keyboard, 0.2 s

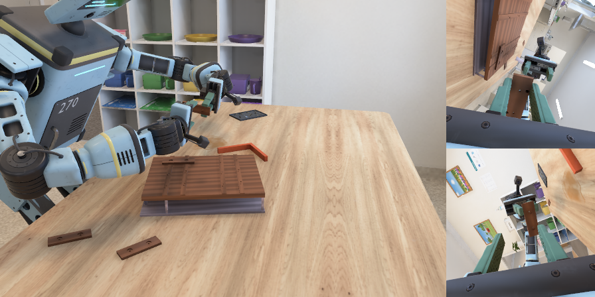R -96 330 1083, 25 0 97, -18 98 5, 54. L -61 353 1208, -26 22 -94, 13 -96 -26, 29. Base. Camera 1286, 0 38 93, 100 1 0

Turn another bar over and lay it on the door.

L> d4 r7 s40 k6 j2 x29
